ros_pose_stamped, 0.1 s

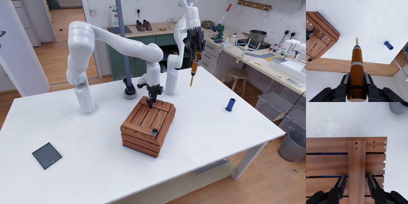R 336 60 188, 0 1 -100, -73 69 1, 49. L 298 340 428, 47 6 -88, -14 99 0, 31. Camera 1016 -216 807, -71 29 -64, 36 93 3
right_pose: {position: {x: 0.3359, y: 0.0596, z: 0.1878}, orientation: {x: -0.395, y: 0.919, z: 0.003, w: 0.000}}
right_gripper: {position: 0.0493}
left_pose: {position: {x: 0.2982, y: 0.3398, z: 0.4279}, orientation: {x: -0.068, y: 0.967, z: 0.015, w: 0.246}}
left_gripper: {position: 0.0306}

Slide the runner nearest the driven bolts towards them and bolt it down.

right_pose: {position: {x: 0.3359, y: 0.0596, z: 0.1878}, orientation: {x: -0.396, y: 0.918, z: 0.004, w: 0.001}}
right_gripper: {position: 0.0093}
left_pose: {position: {x: 0.2980, y: 0.3397, z: 0.4288}, orientation: {x: -0.068, y: 0.967, z: 0.014, w: 0.246}}
left_gripper: {position: 0.0011}
